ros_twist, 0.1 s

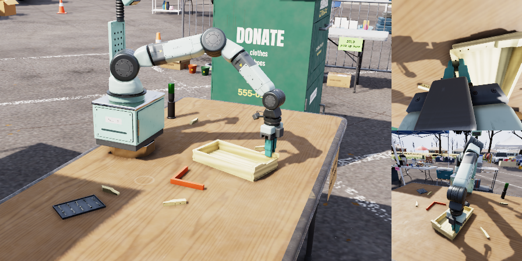R 591 85 58, 0 0 -100, -30 -95 0, 13. Camera 987 -1631 770, -37 87 -34, 92 39 2

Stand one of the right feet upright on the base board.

twist: {linear: {x: 0.000, y: 0.000, z: 0.000}, angular: {x: 0.00, y: 0.00, z: 0.00}}
gripper: {position: 0.028}
